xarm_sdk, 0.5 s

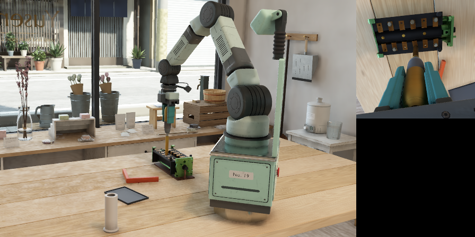R 369 -332 234, 0 0 -100, -73 69 0, 30. Camera -153 1513 623, 25 -95 -20, -97 -26 3
arm.set_servo_cartesian([368.8, -331.6, 233.5, 179.9, 0.0, -133.5])
arm.set_gripper_position(270)

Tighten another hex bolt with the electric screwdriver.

arm.set_servo_cartesian([369.5, -334.0, 228.3, 179.9, 0.0, -133.5])
arm.set_gripper_position(180)
